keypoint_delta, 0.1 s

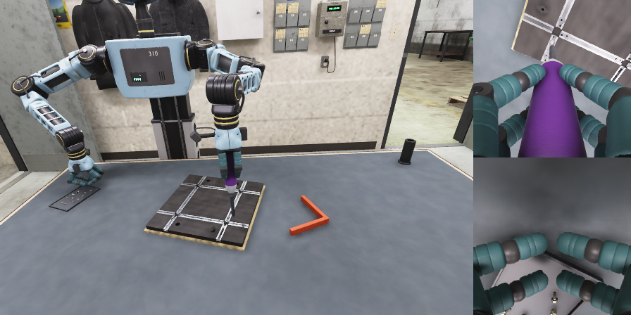R -633 541 859, -1 100 5, 99 0 17, 6, tips 19 -11 109, 19 11 109, -19 11 109, -19 -11 109. L -34 343 578, 0 100 0, -12 0 99, 11, tips 19 14 130, 19 -14 130, -19 -10 129, -19 12 129. Base. Camera 548, -2 46 89, 100 5 0

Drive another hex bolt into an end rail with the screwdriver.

R500498500495501499504501501t500500500i500500500m500500500r500500500 L499498503501500490499499512t499487494i501519491m501518490r501484492 B500500500
